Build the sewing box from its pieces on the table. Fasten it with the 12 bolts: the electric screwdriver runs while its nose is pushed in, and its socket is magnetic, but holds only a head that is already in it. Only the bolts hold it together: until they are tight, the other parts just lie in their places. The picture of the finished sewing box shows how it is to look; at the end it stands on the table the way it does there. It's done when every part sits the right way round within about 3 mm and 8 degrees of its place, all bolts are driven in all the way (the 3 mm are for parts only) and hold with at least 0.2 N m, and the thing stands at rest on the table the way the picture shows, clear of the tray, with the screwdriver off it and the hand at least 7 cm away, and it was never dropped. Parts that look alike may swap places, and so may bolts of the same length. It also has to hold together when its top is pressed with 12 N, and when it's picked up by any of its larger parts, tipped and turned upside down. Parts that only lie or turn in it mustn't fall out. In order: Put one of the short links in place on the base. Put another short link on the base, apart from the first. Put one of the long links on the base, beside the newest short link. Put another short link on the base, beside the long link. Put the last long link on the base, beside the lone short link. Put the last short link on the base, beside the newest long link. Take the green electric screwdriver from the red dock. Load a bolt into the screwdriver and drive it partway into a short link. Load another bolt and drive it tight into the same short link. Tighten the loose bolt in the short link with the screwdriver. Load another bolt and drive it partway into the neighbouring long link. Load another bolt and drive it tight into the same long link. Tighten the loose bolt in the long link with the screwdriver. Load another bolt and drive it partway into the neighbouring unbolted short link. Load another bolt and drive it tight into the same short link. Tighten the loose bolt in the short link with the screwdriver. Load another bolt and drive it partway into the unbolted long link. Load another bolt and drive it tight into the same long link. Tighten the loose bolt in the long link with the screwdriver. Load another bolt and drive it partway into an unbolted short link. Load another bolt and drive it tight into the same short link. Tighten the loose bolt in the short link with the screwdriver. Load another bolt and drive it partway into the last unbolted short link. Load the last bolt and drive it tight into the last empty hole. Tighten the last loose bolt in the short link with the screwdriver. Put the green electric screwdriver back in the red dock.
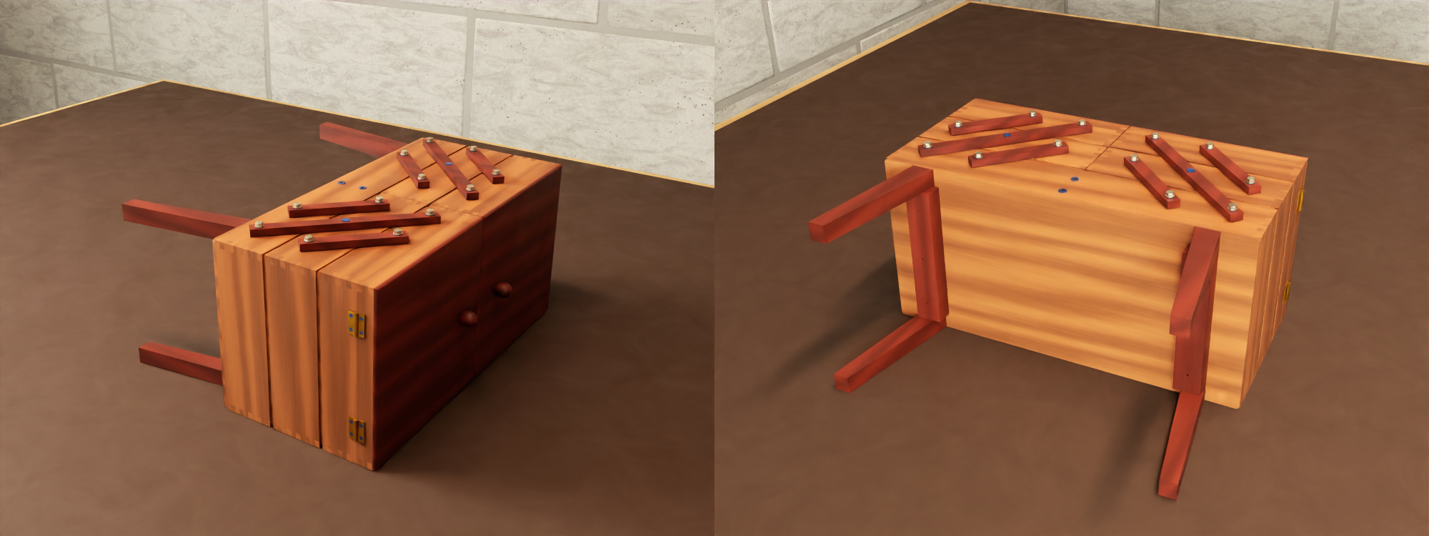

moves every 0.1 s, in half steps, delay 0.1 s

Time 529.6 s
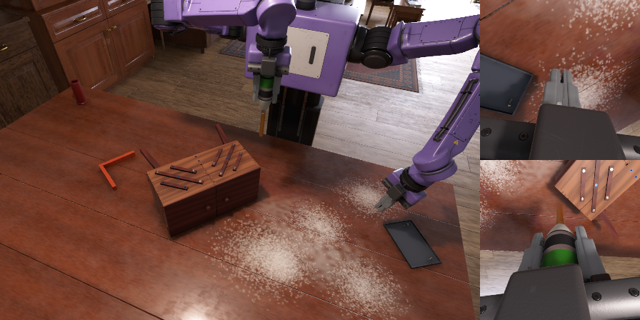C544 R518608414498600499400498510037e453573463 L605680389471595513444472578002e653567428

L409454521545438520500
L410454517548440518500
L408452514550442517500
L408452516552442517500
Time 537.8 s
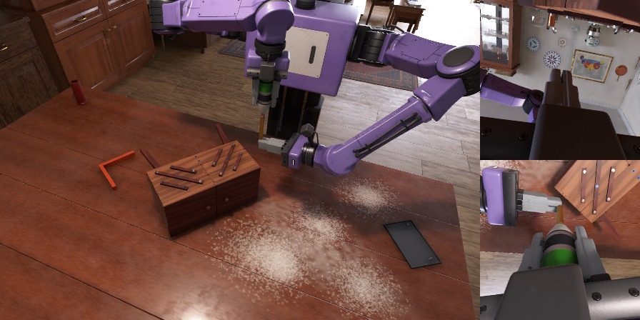C544 R518611414498600499400498510037e452576463 L516643414412515545454499411001e627581407

R500502500
R500498500
R500496500
hold
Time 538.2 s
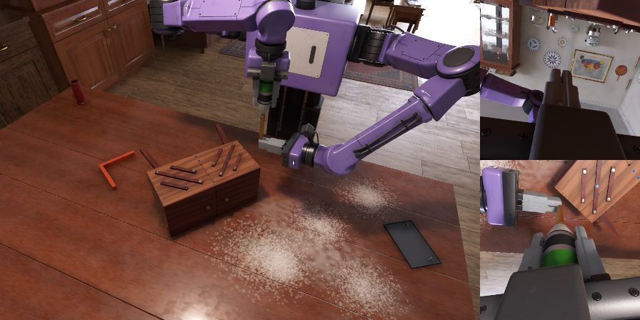C544 R518611414498600499400498510037e452575463 L516643414412515545454499411001e627581407

hold
hold
R500500502
hold
hold
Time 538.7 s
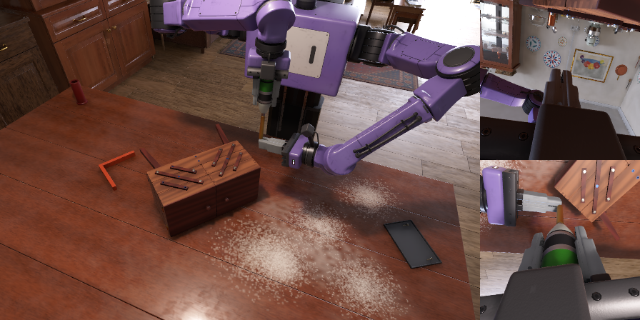C544 R518611414498600499400498510037e452575463 L516643414412515545454499411001e627581407

hold
hold
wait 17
L502498500500500500514
L502498500500500500513
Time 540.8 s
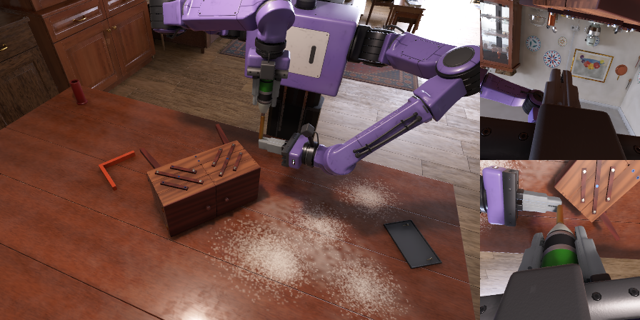C544 R518611414498600499400498510037e452575463 L516643414412515545454499411005e627581407

hold
R500494500 L509500497
R500488500 L520498491
R492488499 L533498487492502501500
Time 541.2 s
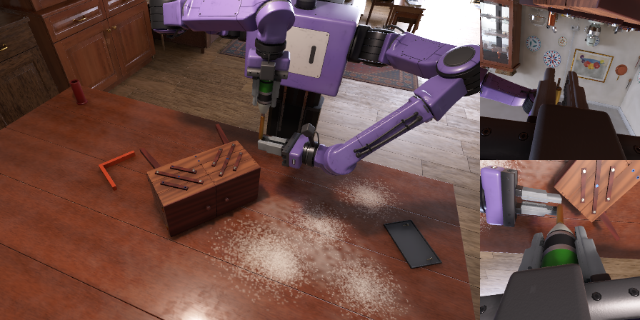C544 R518611414498600499400498510037e452575463 L517643414412515545454499411014e628581407

R482490499 L541500485482502501500
R472494497e486508510 L553508485465506500500
R466496496 L566520483452508498500
R458500495 L581532480438514497500
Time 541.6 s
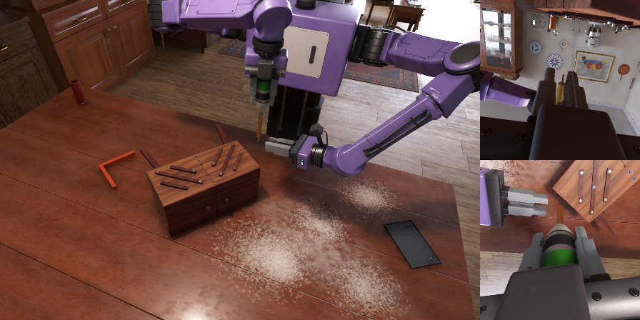C544 R516610413498600499400498510037e451575464 L523643412412519545453492412014e632579409

R450502493 L594538476430518496500
R444506492 L601544471426524495500
R439508491 L603546467426528495500
R434508493e468522521 L600548463426532493500
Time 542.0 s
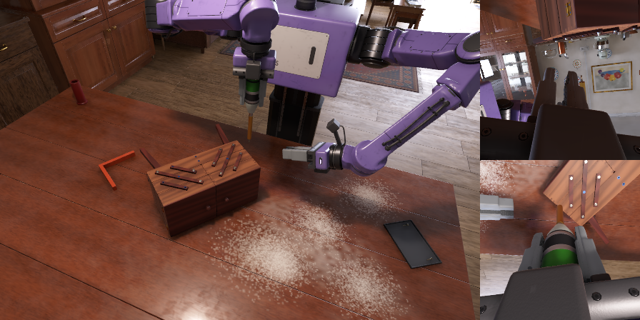C544 R507611412498600499400498510037e446577467 L539649408418538541445460427014e641573415

R428510492 L597550456426534493500
R426510491 L598550452428538492500
R425512489 L600552451429540490494
R427512489 L606552452431544490500
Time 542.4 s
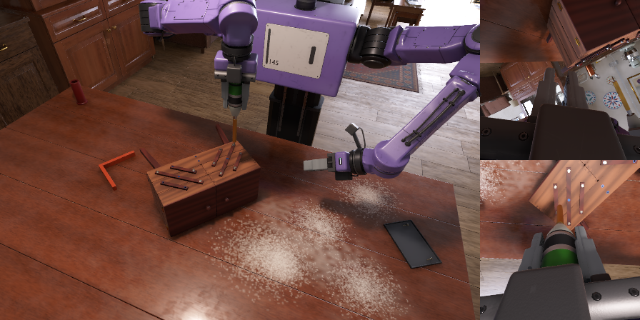C544 R496612410498600499400498510037e441581471 L554657402427557537432439459013e645570419

R427514489e474524524 L610550452433546488500
R426514491 L613550457435550487500
R424516491 L614550463438552485500
R424516491 L617552470442554484500
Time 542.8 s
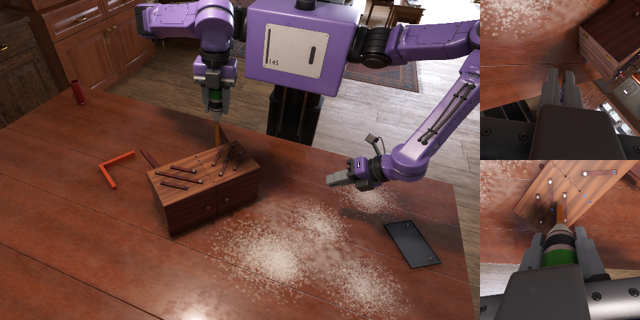C544 R484615408498600499400498510037e436585475 L572666396439573530423436500007e648568423

R424518491e480524519 L618552474444556482500
R429516490 L619552480447560480500
R433516490 L618552486449562479500
R435516491 L617550490451564477500
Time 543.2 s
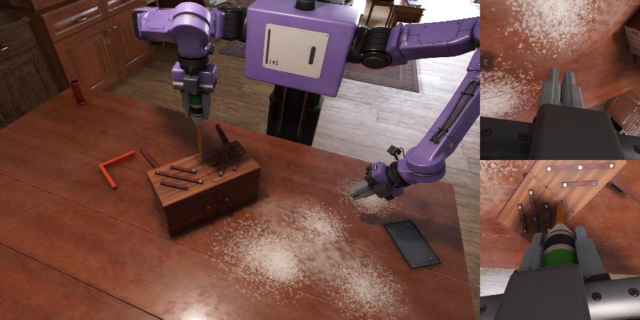C544 R473618406498600499400498510037e433588478 L591674392454586521424450542007e652567426

R437514491 L617550492455564476500
R442514494 L616550488458566474500
R448512493e492520509 L615550480462566471500
R456512494 L610548475466564472500
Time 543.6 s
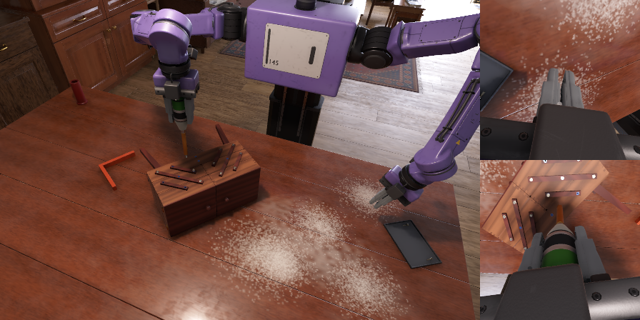C544 R464620405498600499400498510037e432590480 L607682392469594514438469572007e653566428

R461512493 L604544474471562470500
R468510494 L589540477476554474500
R474508497 L577538479482546477500
R482506499 L558532484487536483500
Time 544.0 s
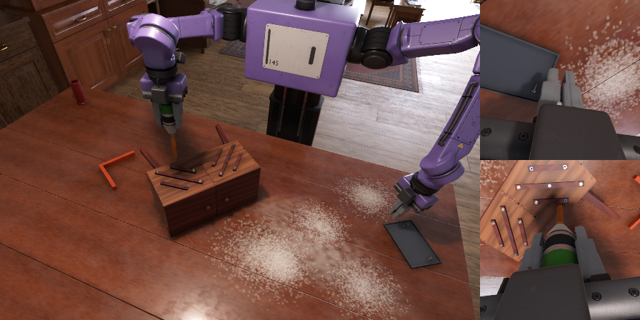C544 R456623403498600499400498510037e431593481 L626690387489599504466492594007e652567427

R484506499 L543526489490526488500
R490504498 L525516494493516493500
hold
hold
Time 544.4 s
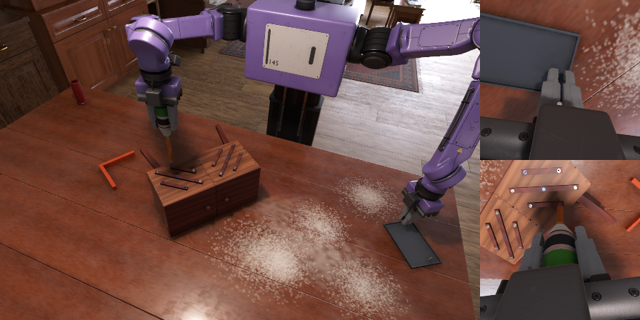C544 R454624403498600499400498510037e430594481 L633694385496600500479499598007e651568426

hold
hold
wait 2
L500500500
hold
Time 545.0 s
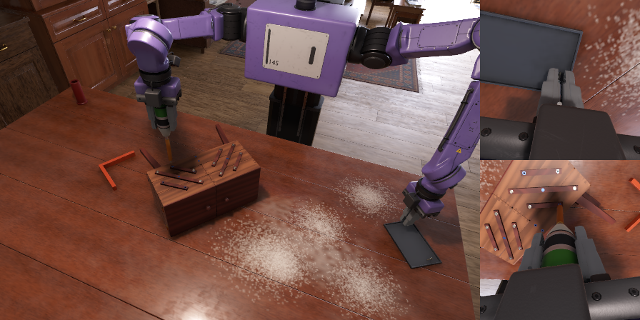C544 R454624403498600499400498510037e430594481 L633695385496600499480500598007e651568425

hold
hold
hold
hold
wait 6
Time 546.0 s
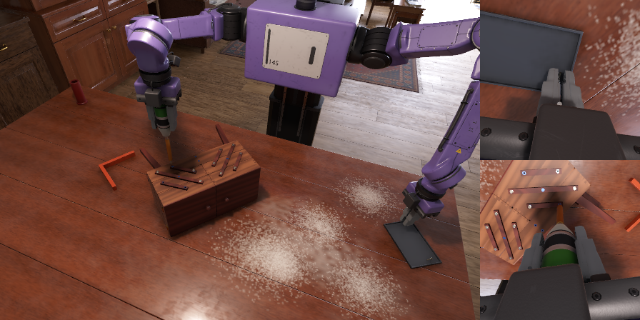C544 R454624403498600499400498510037e430594481 L633695385496600499480500598007e651568425

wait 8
R500498502
R501502504 L500504502
R501506506 L500508502
R503510509 L500514502
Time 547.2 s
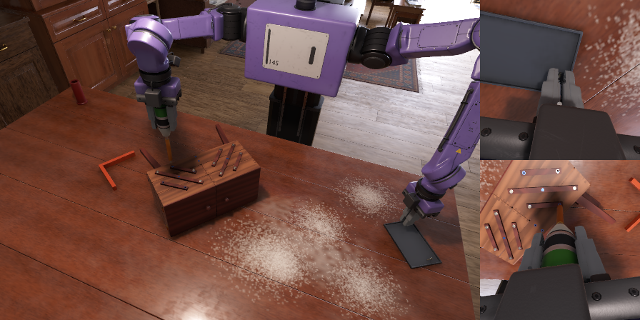C544 R454625403498600499400498510037e430594481 L633695385496600499480500598007e651568425

R503514507 L502518500
R501514504 L502520500
R502514502 L500520500
R500510502 L500520502
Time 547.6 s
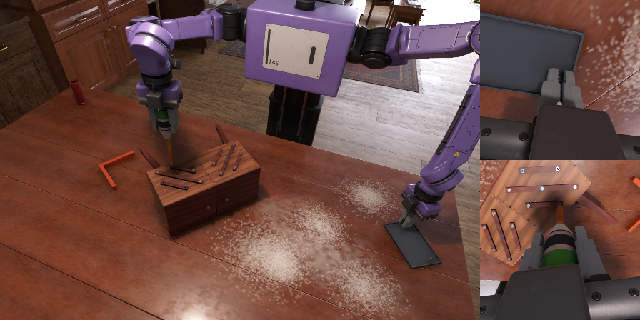C544 R454627404498600499400498510037e430595482 L633698385496600499480500598007e651569424

R502506502 L500518502
R500502502 L500514502
R500500500 L500510500
R500500500
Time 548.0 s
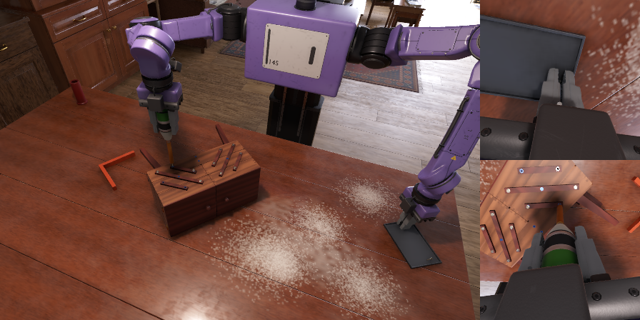C544 R454629404498600499400498510037e429596483 L633701385496600499480500598007e650572422

R500502500
R502502500
R502504500
hold
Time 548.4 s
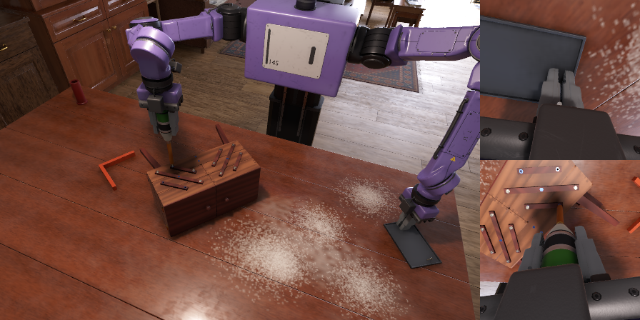C544 R454629404498600499400498510037e429596483 L633701385496600499480500598007e650572422

hold
R500498502
hold
hold
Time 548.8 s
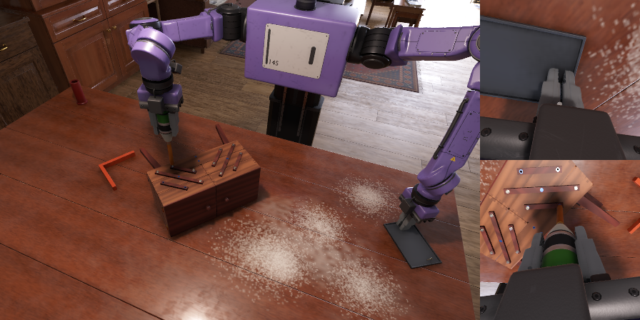C544 R454630404498600499400498510037e429596483 L633701385496600499480500598007e650572422

hold
hold
R500498500 L500500500500500500503
R500502500 L500500500500500500503
